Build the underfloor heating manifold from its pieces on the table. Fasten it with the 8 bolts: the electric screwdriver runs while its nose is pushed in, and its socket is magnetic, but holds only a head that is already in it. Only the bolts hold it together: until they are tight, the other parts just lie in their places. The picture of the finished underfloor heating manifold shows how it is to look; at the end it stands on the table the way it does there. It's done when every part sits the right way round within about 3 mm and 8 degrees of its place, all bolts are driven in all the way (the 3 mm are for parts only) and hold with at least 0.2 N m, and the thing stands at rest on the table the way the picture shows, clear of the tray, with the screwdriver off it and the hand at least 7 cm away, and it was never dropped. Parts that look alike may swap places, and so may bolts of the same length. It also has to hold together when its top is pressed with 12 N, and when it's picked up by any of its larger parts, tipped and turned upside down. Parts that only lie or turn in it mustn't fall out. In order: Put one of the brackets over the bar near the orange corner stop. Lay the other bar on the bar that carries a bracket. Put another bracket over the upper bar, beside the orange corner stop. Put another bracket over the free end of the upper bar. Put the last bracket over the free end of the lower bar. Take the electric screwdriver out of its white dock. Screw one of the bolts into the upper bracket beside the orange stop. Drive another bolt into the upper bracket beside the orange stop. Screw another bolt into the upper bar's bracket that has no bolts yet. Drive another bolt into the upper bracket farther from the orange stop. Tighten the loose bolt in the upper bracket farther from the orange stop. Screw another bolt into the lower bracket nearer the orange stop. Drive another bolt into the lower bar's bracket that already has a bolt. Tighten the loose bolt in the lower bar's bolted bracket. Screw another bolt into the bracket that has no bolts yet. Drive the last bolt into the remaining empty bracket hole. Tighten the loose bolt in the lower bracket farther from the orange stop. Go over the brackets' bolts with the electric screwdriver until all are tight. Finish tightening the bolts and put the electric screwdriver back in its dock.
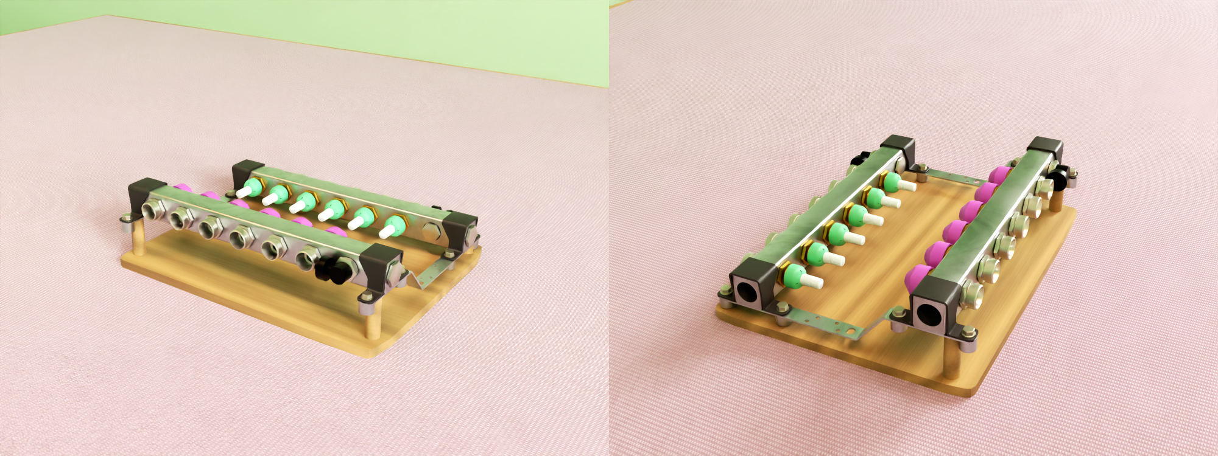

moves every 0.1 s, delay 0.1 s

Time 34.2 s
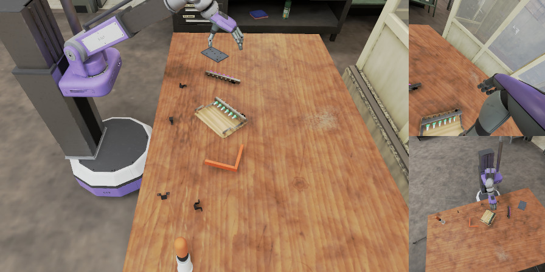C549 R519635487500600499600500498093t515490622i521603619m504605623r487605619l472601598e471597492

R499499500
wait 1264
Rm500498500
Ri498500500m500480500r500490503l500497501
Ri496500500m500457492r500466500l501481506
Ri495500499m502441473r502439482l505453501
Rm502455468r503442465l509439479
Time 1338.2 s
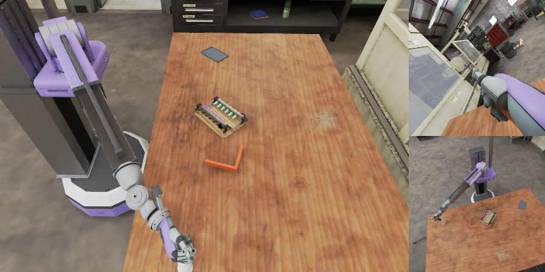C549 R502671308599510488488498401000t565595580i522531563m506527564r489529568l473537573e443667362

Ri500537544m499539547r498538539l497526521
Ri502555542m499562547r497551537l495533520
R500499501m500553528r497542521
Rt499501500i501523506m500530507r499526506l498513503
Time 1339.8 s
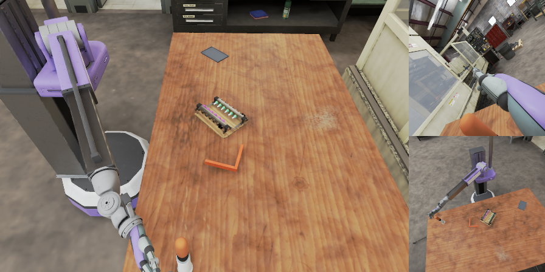C549 R482670300599509488488498401000t564596580i523588609m505593616r487587611l467577596e424665356

R488498498
hold
hold
hold
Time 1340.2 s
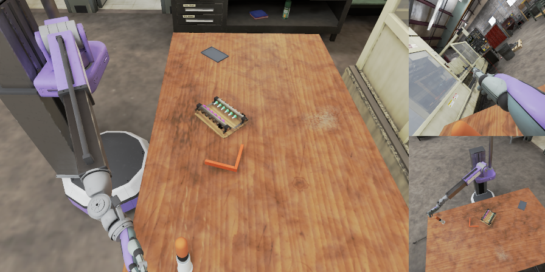C549 R479669300599509488488498401000t564596580i523588609m505593616r487587611l467577596e422665356

hold
hold
hold
hold
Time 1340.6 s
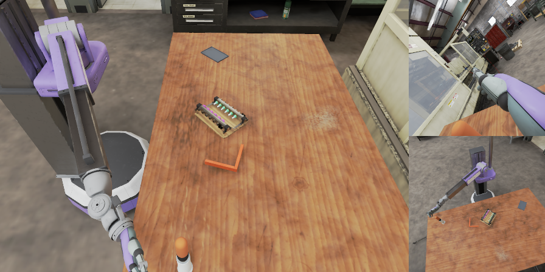C549 R479669300599509488488498401000t564596580i523588609m505593616r487587611l467577596e422665356

hold
hold
hold
hold
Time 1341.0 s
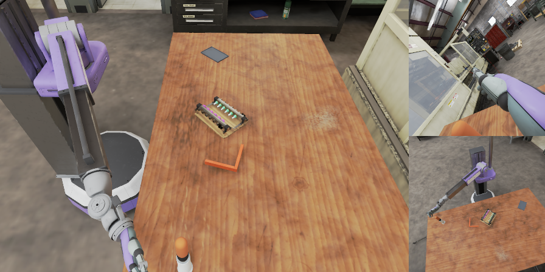C549 R479669300599509488488498401000t564596580i523588609m505593616r487587611l467577596e422665356

done
